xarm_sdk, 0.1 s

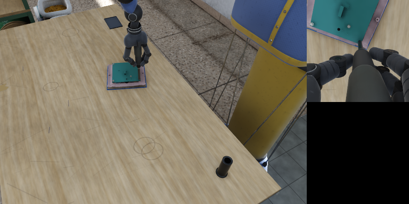R 506 -381 922, -2 1 -100, -99 10 2, 18, tips 0 -17 176, 15 28 177, -15 20 177. Base. Camera 912 481 1696, -33 -57 -75, -87 49 1
arm.set_servo_cartesian([506.5, -381.3, 922.2, 178.9, 0.5, -95.9])
arm.set_gripper_position(99)
arm.move_thumb(0.0, -16.7, 175.6)
arm.move_index(15.2, 27.6, 177.5)
arm.move_middle(-15.2, 19.5, 177.0)
base.move(0.0, 0.0, 0.0)

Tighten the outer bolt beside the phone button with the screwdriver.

arm.set_servo_cartesian([505.2, -382.3, 918.7, 178.8, 0.4, -95.9])
arm.set_gripper_position(18)
arm.move_thumb(0.0, 1.5, 167.5)
arm.move_index(15.2, 17.5, 174.8)
arm.move_middle(-15.2, 1.5, 170.0)
base.move(0.0, 0.1, 0.0)
